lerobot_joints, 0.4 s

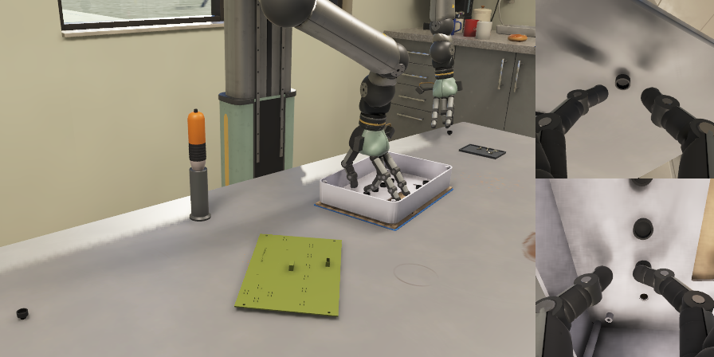R joints 61 16 -108 90 -66 -23 151, 354 -47 37, -10 -1 -99, 97 20 -10, 18, tips 0 -20 145, 23 102 129, 0 15 145, -23 102 129. L joints 40 95 -125 98 6 -8 18, 147 603 44, 20 6 -98, -36 93 -2, 30, tips 0 24 145, 23 -101 131, 0 -23 147, -23 -101 130. Torso joints 885. Base. Camera 1172 -986 514, -73 58 -35, 62 78 1
{"right_j1.pos": 60.6, "right_j2.pos": 15.9, "right_j3.pos": -107.7, "right_j4.pos": 89.8, "right_j5.pos": -66.0, "right_j6.pos": -22.9, "right_j7.pos": 150.9, "right_grip.pos": 14, "right_thumb_x.pos": 0.0, "right_thumb_y.pos": -20.3, "right_thumb_z.pos": 144.8, "right_index_x.pos": 23.0, "right_index_y.pos": 102.5, "right_index_z.pos": 129.0, "right_middle_x.pos": 0.0, "right_middle_y.pos": 15.1, "right_middle_z.pos": 144.9, "right_ring_x.pos": -23.0, "right_ring_y.pos": 102.4, "right_ring_z.pos": 129.1, "left_j1.pos": 40.4, "left_j2.pos": 94.7, "left_j3.pos": -124.9, "left_j4.pos": 98.4, "left_j5.pos": 6.2, "left_j6.pos": -7.8, "left_j7.pos": 17.8, "left_grip.pos": 24, "left_thumb_x.pos": 0.0, "left_thumb_y.pos": 24.5, "left_thumb_z.pos": 145.4, "left_index_x.pos": 23.0, "left_index_y.pos": -100.6, "left_index_z.pos": 131.0, "left_middle_x.pos": 0.0, "left_middle_y.pos": -23.0, "left_middle_z.pos": 146.9, "left_ring_x.pos": -23.0, "left_ring_y.pos": -101.5, "left_ring_z.pos": 130.3, "t1.pos": 885.2, "forward.pos": 0.0, "left.pos": 0.0, "turn_left.pos": 0.0}

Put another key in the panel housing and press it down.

{"right_j1.pos": 61.7, "right_j2.pos": 16.7, "right_j3.pos": -107.3, "right_j4.pos": 92.7, "right_j5.pos": -66.6, "right_j6.pos": -25.7, "right_j7.pos": 152.8, "right_grip.pos": 21, "right_thumb_x.pos": 0.0, "right_thumb_y.pos": -20.5, "right_thumb_z.pos": 144.7, "right_index_x.pos": 23.0, "right_index_y.pos": 103.0, "right_index_z.pos": 129.0, "right_middle_x.pos": 0.0, "right_middle_y.pos": 21.9, "right_middle_z.pos": 147.2, "right_ring_x.pos": -23.0, "right_ring_y.pos": 102.9, "right_ring_z.pos": 128.5, "left_j1.pos": 40.4, "left_j2.pos": 94.8, "left_j3.pos": -124.9, "left_j4.pos": 98.4, "left_j5.pos": 6.2, "left_j6.pos": -7.7, "left_j7.pos": 17.8, "left_grip.pos": 24, "left_thumb_x.pos": 0.0, "left_thumb_y.pos": 24.2, "left_thumb_z.pos": 145.3, "left_index_x.pos": 23.0, "left_index_y.pos": -103.7, "left_index_z.pos": 127.9, "left_middle_x.pos": 0.0, "left_middle_y.pos": -22.4, "left_middle_z.pos": 146.8, "left_ring_x.pos": -23.0, "left_ring_y.pos": -103.1, "left_ring_z.pos": 129.5, "t1.pos": 885.0, "forward.pos": 0.1, "left.pos": -0.1, "turn_left.pos": 0.0}
